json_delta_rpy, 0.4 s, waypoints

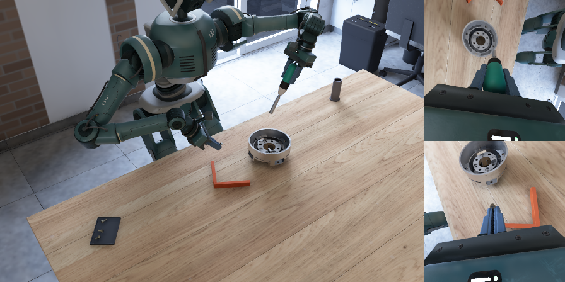R 355 -111 102, 29 63 -72, 91 -40 1, 4. L 402 197 291, -16 -34 -93, -99 11 13, 35. Base. Camera 1354 -945 1130, -61 50 -61, 64 77 -2

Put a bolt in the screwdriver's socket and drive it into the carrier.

{"right": {"position": {"x": 12.0, "y": 54.6, "z": 1.2}, "rotation": {"roll": 2.3, "pitch": -0.8, "yaw": -0.5}, "grip": 0.00}, "left": {"position": {"x": 11.3, "y": -96.7, "z": -1.9}, "rotation": {"roll": -5.3, "pitch": 2.0, "yaw": 0.2}, "grip": 0.14}}
